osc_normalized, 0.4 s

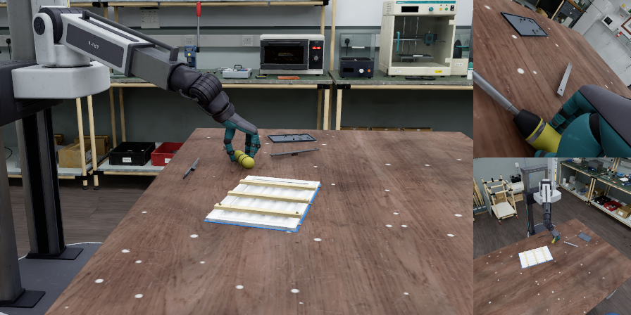R 640 -229 781, 0 0 -100, 87 49 1, 27, tips 15 21 122, 16 64 122, 3 64 122, -12 63 119, -27 59 108. Base. Camera 753 -1671 1165, -9 96 -26, 100 9 0

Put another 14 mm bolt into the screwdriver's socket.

[0.000, 0.000, 0.000, 0.000, 0.000, 0.000, 0.72, -0.009, 0.010, -0.006, 0.004, 0.021, 0.011, -0.001, 0.009, 0.005, 0.000, 0.000, 0.000, 0.000, 0.000, 0.000, 0.000, 0.000, 0.000]
